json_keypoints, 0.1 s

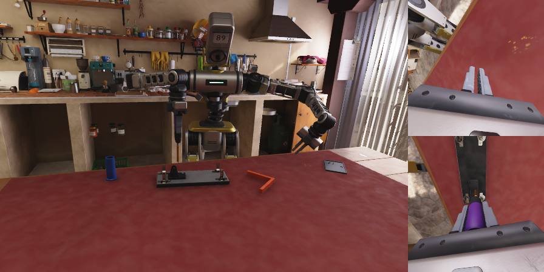R 497 -189 999, 0 1 -100, 96 28 0, 30. L 324 397 850, -37 -43 -83, 52 64 -56, 9. Base. Camera 1499 -140 1274, -96 6 -29, 5 100 3
{"right": {"points": [496.6, -190.2, 1119.0, 472.6, -196.5, 998.9, 520.7, -182.4, 999.0]}, "left": {"points": [367.8, 448.7, 949.4, 331.2, 406.7, 842.2, 316.0, 388.2, 858.6]}, "base": [0.0, 0.0, 0.000]}

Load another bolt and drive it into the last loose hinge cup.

{"right": {"points": [517.0, -235.8, 1116.0, 508.0, -239.8, 995.9, 525.7, -230.4, 996.0]}, "left": {"points": [354.2, 493.1, 950.3, 314.1, 462.3, 840.5, 303.8, 438.7, 854.8]}, "base": [-0.2, 0.0, 0.000]}
